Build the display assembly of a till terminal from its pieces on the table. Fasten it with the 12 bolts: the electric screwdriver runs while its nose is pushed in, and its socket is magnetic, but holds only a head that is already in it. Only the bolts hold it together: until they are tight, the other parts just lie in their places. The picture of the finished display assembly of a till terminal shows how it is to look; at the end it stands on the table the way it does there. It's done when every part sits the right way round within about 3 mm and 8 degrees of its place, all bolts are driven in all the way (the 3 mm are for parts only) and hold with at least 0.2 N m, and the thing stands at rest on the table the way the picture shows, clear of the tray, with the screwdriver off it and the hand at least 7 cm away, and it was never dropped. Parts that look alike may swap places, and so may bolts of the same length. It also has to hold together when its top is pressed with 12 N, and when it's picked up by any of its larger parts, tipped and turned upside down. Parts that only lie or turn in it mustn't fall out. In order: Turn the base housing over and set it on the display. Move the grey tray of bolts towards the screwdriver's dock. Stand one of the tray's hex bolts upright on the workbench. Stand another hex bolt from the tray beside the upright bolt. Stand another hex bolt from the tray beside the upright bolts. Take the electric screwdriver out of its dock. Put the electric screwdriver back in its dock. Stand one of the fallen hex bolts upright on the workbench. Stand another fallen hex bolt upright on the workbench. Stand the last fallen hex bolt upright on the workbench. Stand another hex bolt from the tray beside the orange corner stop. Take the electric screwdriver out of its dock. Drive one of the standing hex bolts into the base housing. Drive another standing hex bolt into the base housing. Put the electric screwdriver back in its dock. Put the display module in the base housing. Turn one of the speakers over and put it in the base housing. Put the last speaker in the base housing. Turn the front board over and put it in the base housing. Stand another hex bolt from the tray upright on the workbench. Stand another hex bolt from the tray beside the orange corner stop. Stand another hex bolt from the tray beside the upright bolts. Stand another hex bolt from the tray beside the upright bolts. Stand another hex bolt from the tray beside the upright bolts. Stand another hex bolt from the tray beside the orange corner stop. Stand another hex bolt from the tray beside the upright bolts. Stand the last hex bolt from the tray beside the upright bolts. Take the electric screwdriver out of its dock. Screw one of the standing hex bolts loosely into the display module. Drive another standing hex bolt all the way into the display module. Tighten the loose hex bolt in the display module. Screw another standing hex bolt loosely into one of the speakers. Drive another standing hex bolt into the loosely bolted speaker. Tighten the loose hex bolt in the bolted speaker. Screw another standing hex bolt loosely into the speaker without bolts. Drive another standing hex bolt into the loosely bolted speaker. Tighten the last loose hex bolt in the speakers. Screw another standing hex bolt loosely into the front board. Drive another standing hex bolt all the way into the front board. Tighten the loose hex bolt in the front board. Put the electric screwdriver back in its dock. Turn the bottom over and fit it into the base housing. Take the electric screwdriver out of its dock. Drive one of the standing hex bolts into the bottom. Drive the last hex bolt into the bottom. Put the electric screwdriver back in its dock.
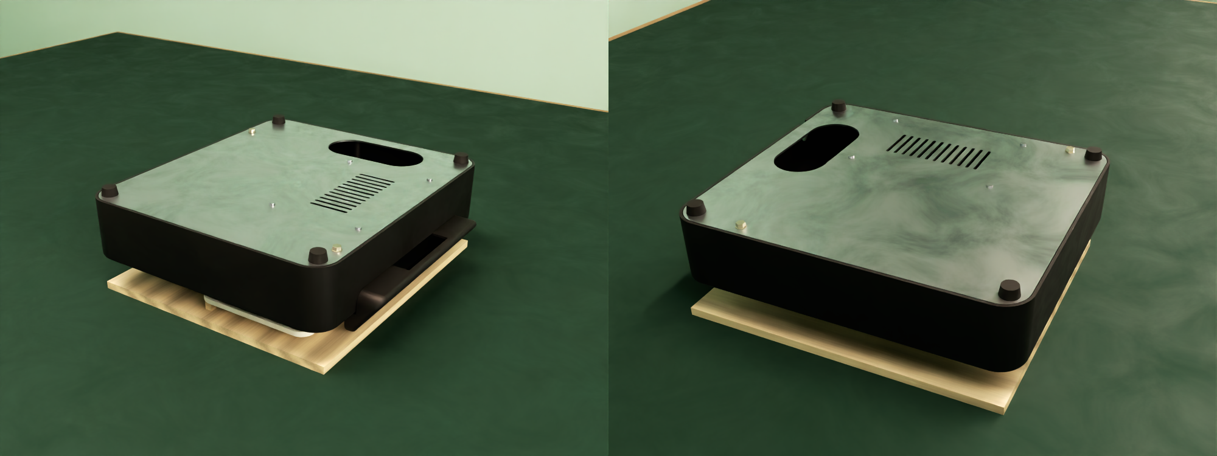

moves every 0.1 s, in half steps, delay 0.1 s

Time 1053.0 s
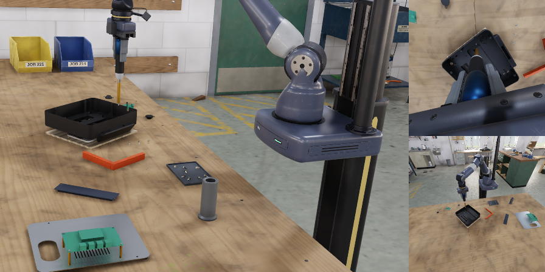C520 R437606719498600499562500421034e516527694

hold
hold
hold
hold
hold
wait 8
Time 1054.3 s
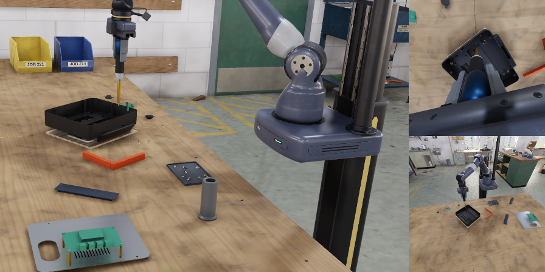C520 R437606719498600499562500421034e516527694

hold
hold
hold
hold
hold
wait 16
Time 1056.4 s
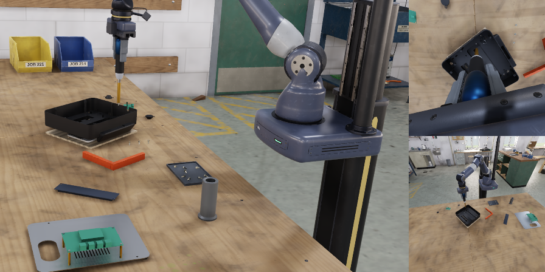C520 R437606719498600499562500421034e516527694

hold
hold
hold
hold
hold
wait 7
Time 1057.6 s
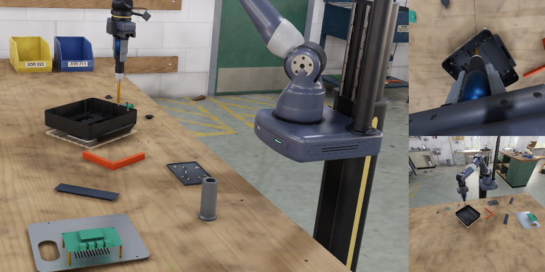C520 R437606719498600499562500421034e516527694

hold
hold
hold
hold
hold
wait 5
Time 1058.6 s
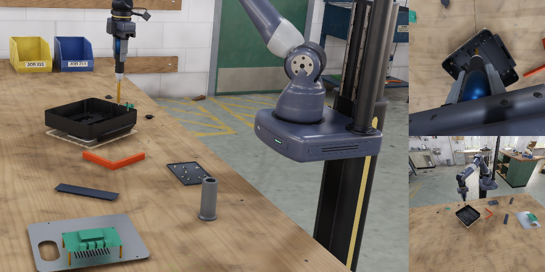C520 R437606719498600499562500421034e516527694

hold
hold
hold
hold
hold
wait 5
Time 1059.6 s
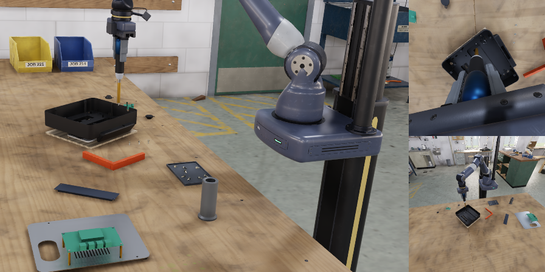C520 R437606719498600499562500421034e516527694

hold
hold
hold
hold
hold
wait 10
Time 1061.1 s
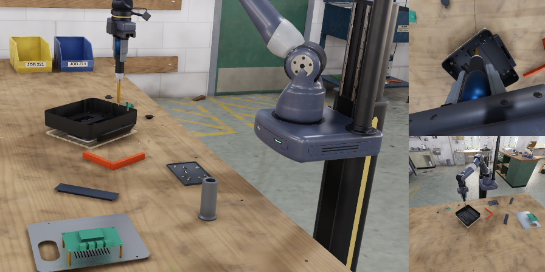C520 R437606719498600499562500421034e516527694

hold
hold
hold
hold
hold
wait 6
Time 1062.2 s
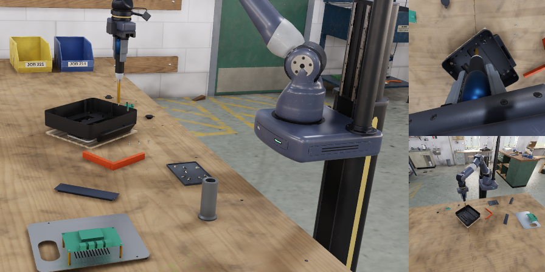C520 R437606719498600499562500421034e516527694

hold
hold
hold
hold
hold
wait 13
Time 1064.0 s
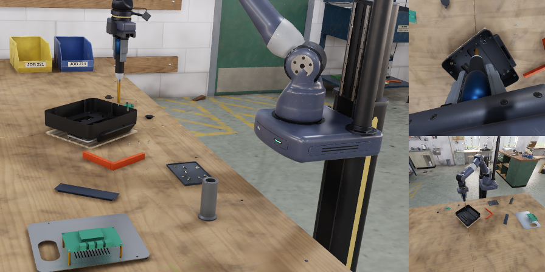C520 R437606719498600499562500421034e516527694

hold
hold
hold
hold
hold
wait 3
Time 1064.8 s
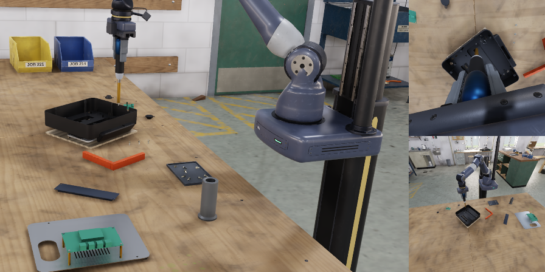C520 R437606719498600499562500421034e516527694

hold
hold
hold
hold
hold
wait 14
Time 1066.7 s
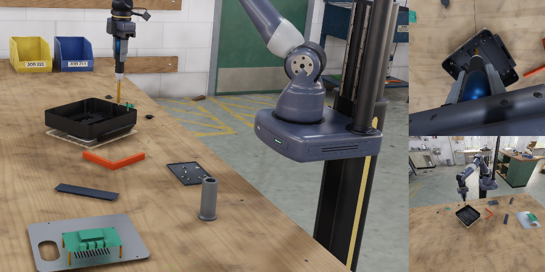C520 R437606719498600499562500421034e516527694

hold
hold
hold
hold
hold
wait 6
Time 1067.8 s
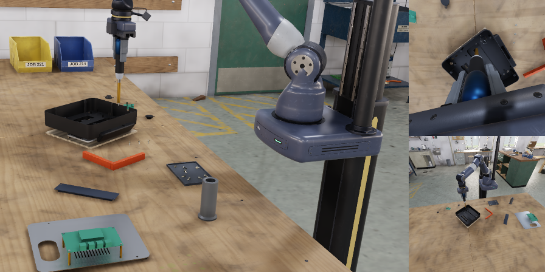C520 R437606719498600499562500421034e516527694

hold
hold
hold
hold
hold
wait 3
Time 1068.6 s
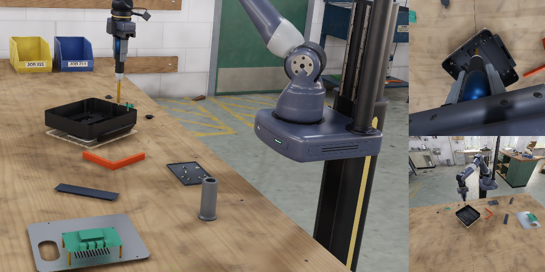C520 R437606719498600499562500421034e516527694

hold
hold
hold
hold
hold
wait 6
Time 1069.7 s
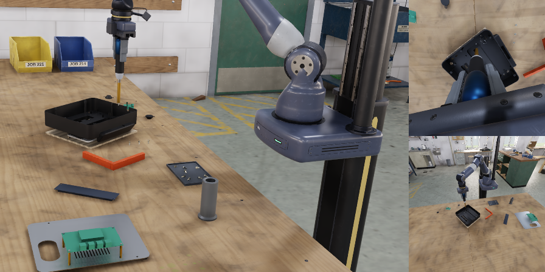C520 R437606719498600499562500421034e516527694

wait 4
R502498500
R500508500
R500522500
R502538500
R502548500
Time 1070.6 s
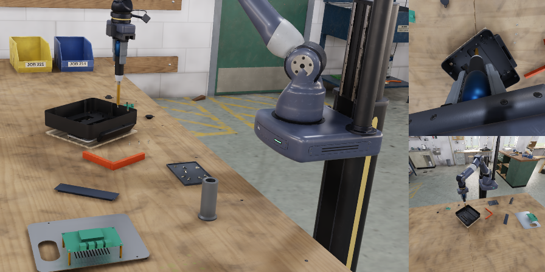C520 R437608719498600499562500421034e515528694

R502548500
R502540498
R504526498
R504516500
hold
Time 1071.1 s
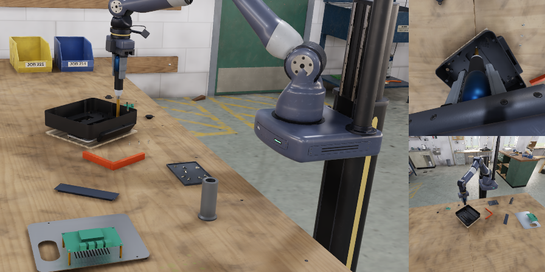C520 R437621719499600499562500421034e512531695

hold
hold
hold
hold
hold
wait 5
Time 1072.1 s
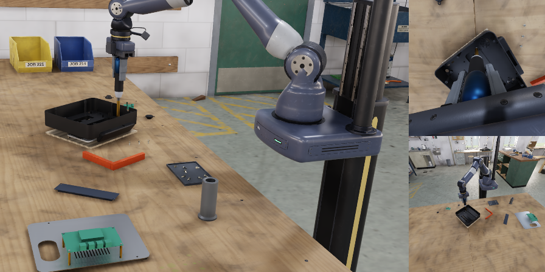C520 R437622719498600499562500421034e512531695

hold
hold
hold
hold
hold
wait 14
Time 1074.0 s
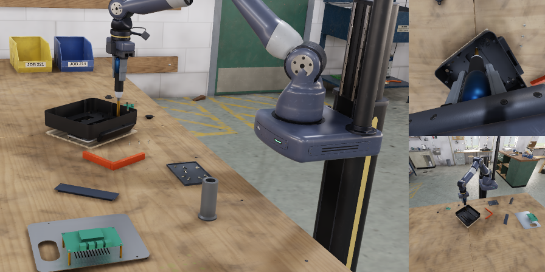C520 R437622719498600499562500421034e512531695

hold
hold
hold
hold
hold
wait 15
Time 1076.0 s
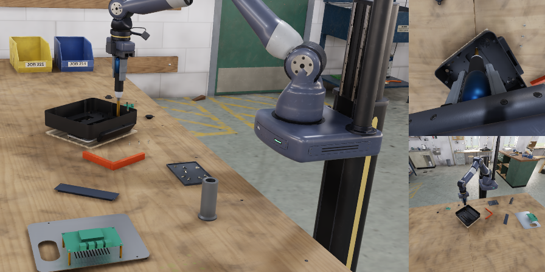C520 R437622719498600499562500421034e512531695

hold
hold
hold
hold
hold
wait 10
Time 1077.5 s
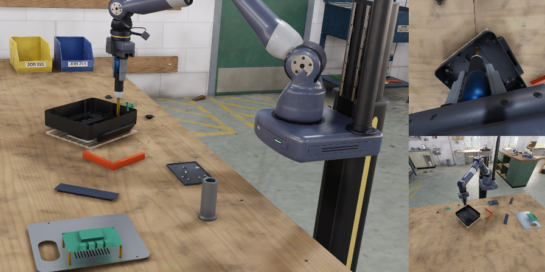C520 R437622719498600499562500421034e512531695

hold
hold
hold
hold
hold
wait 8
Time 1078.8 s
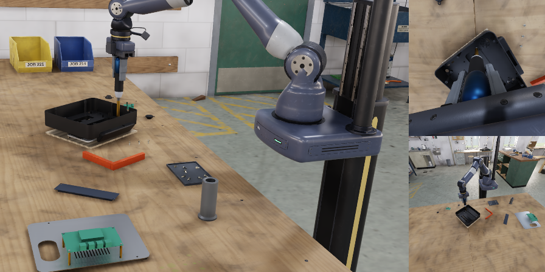C520 R437622719498600499562500421034e512531695

hold
hold
hold
hold
hold
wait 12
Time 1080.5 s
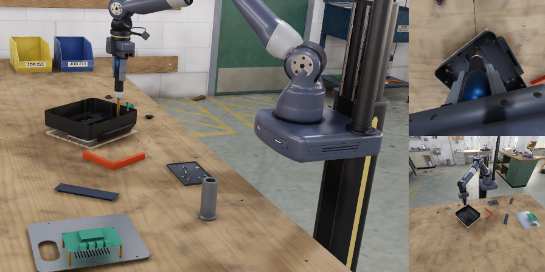C520 R437622719498600499562500421034e512531695

hold
hold
hold
hold
hold
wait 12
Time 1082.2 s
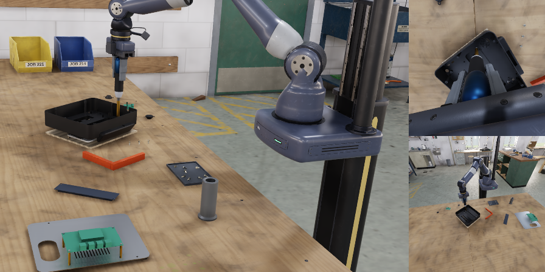C520 R437622719498600499562500421034e512531695

hold
hold
hold
hold
hold
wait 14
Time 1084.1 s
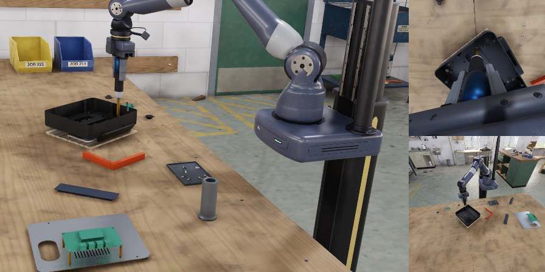C520 R437622719498600499562500421034e512531695

hold
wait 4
R504498500
R506500500
R504500500
hold
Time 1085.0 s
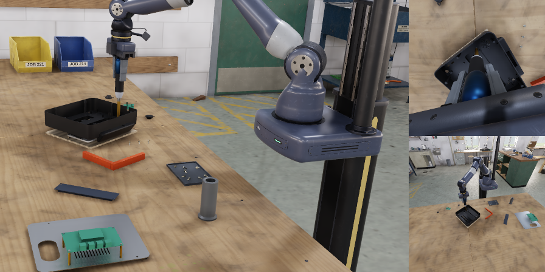C520 R437623719498600499562500421034e512531695

R502500498
R502502498
R502504498
R502504500
hold
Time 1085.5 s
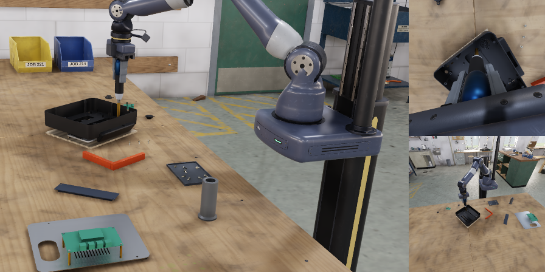C520 R437624719498600499562500421034e512532695

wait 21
R504498502
R504500502
R502502500
hold
hold
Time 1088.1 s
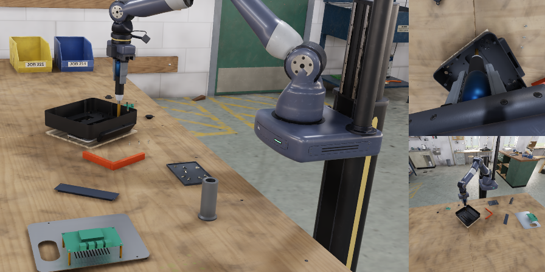C520 R437625719498600499562500421034e512532695

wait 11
R502504500
R502508500
R502510500
hold
hold
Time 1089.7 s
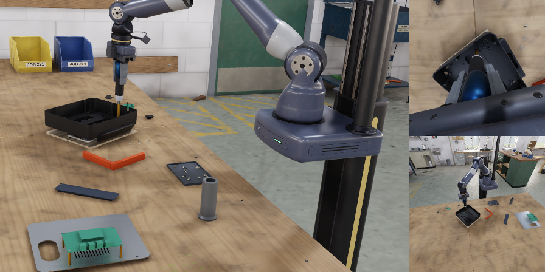C520 R437626719498600499562500421034e512532695

R502504500
hold
hold
hold
hold
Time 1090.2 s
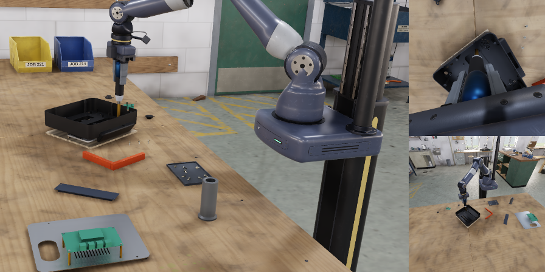C520 R437625719498600499562500421034e512532695

hold
hold
hold
hold
hold
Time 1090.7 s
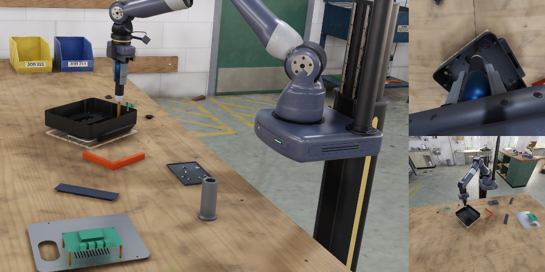C520 R437626719498600499562500421034e512532695

hold
hold
hold
hold
hold
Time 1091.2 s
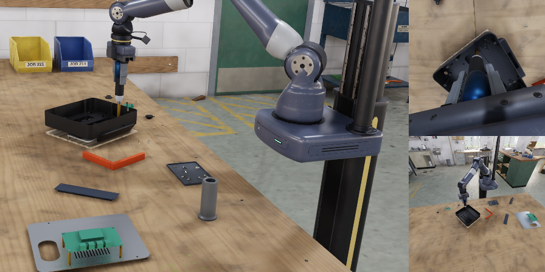C520 R437626719498600499562500421034e512532696

hold
hold
hold
hold
hold
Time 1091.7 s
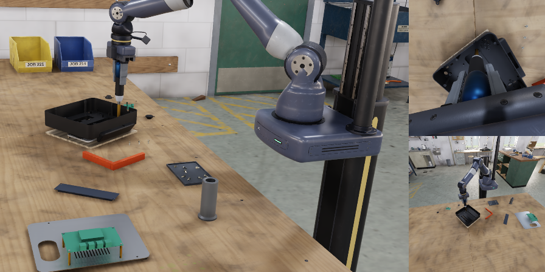C520 R437626719498600499562500421034e512532696

R502504500
hold
R500506500
hold
R502506500
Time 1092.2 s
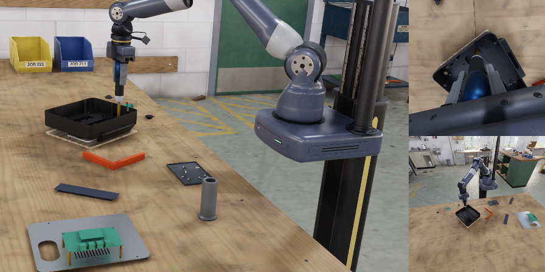C520 R437626719499600499562500421034e511533696

R502506500
R502506500
R502508500
hold
R502506498
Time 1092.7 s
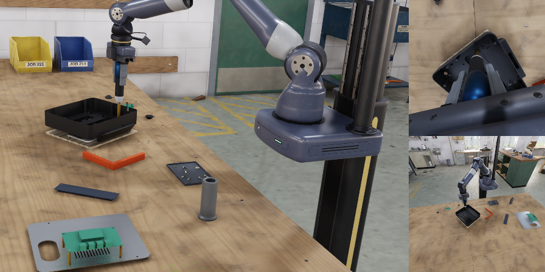C520 R437626719498600499562500421034e511533696

hold
hold
hold
R502506498
hold
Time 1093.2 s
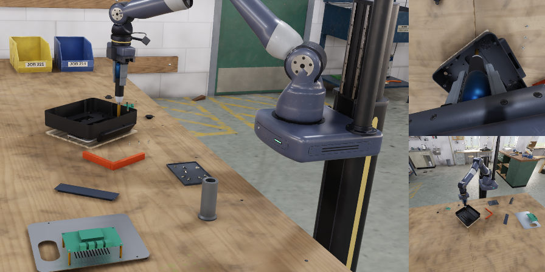C520 R437626719498600499562500421034e511533695

hold
hold
hold
hold
hold
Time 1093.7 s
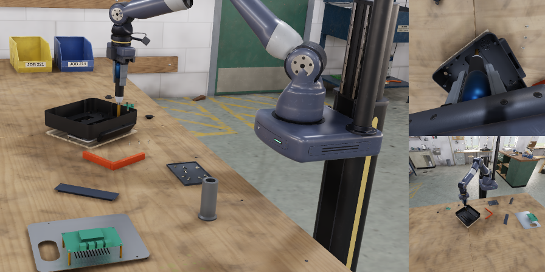C520 R437626719498600500562501421034e511533695

hold
hold
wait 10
R502504498
R500500498500500498500
R496498494504500496500
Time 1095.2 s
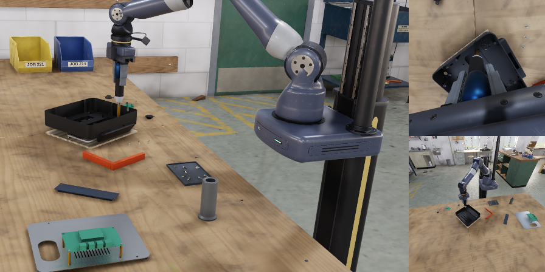C520 R437626719498600500562501421034e511533695

R492500488508500492500
R488498482512500490500
R485500476516502488500
R481502472520502486500
R481504470520500484500
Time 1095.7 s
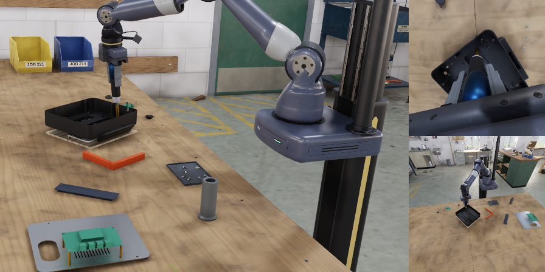C520 R434626714509599512561504421034e507537691

R481506470518500486500
R483508474518498488500
R485508478516498488500
R486508484512500492500
R490504490508500494500
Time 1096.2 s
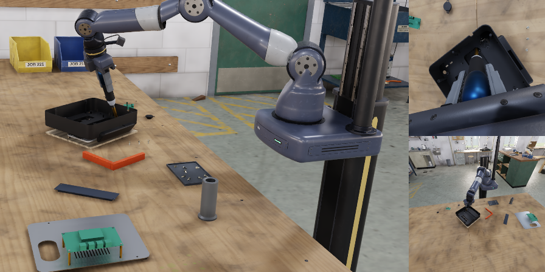C520 R429628708522593529563510423034e498551682

R496498494
R500490498
R500480500
R504472504498500502500
R514462512490500508500
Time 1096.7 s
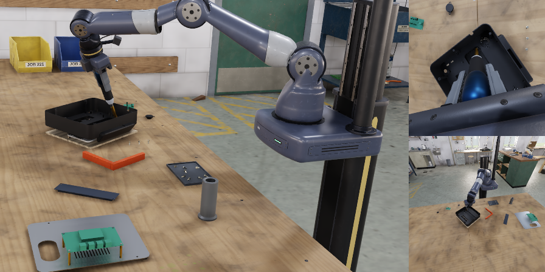C520 R428627707524591533563511423034e496556680

R519450522482500514500
R521444529478500517500
R521448529478500517500
R525452531478500517500
R525456531478500515500
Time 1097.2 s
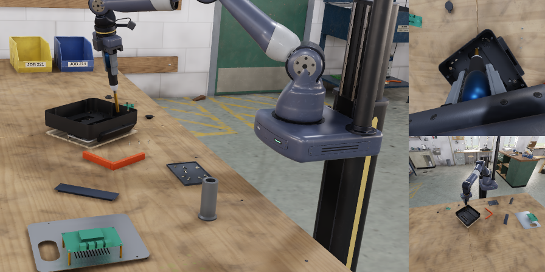C520 R432614713510598515562506422034e506538687

R525456529478500515500
R521460523480500516500
R514474512488500510500
hold
hold
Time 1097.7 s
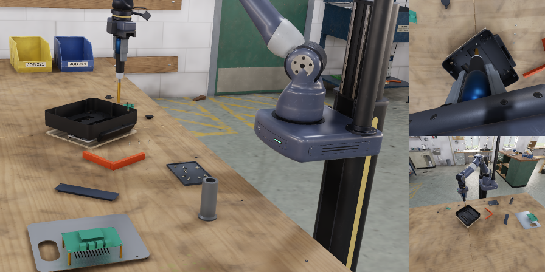C520 R437606719498600499562500421034e516527694

hold
hold
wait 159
R504496498500502500500
R512494490500504500500
R523492479500506500500
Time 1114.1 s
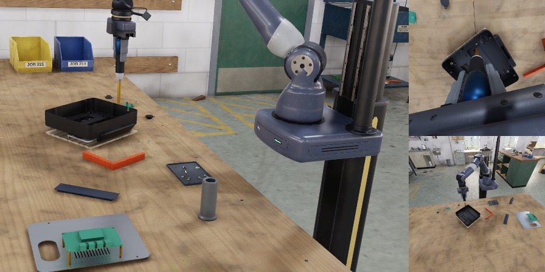C520 R437606719499600499561500421034e516527694

R537492459500510500500
R553492441500514500500
R566492432500516500500
R574496426500518500500
R572504428498520500500
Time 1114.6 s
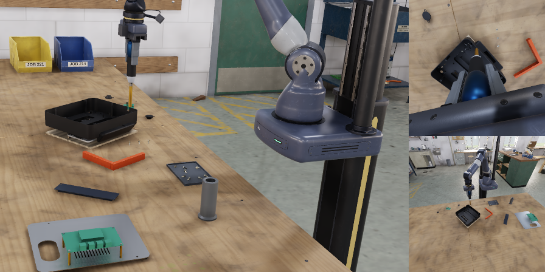C520 R450605704498600500551501414034e526516687

R566516434498518500500
R549536451500512498500
R535554467500508498500
R518566484
R508564494
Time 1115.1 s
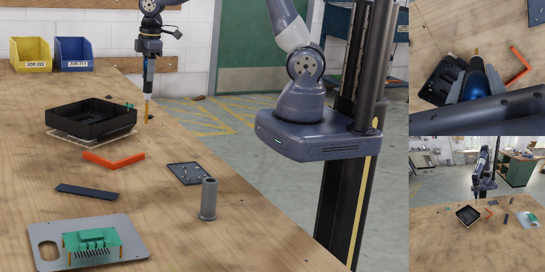C520 R464615690499600499540500408034e534509680

R502548500
R500526502
R502510502
R502500500
hold
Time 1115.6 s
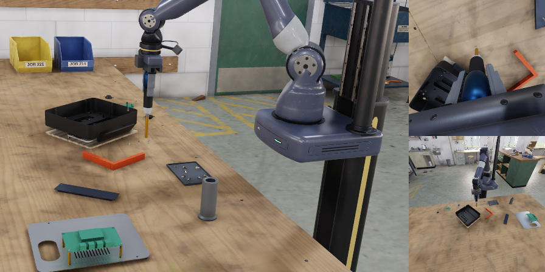C520 R464625690499600499540500408034e529512681

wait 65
R504498502500502500500
R508500504500504500500
R508502504500504502500
R508502504500504502500
R508502502500504500500
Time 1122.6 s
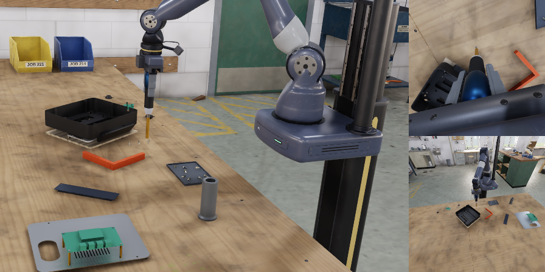C520 R465626691498600499538500407034e529512681

R506502500500504500500
R502502500
R502500500500502500500
hold
R502498500
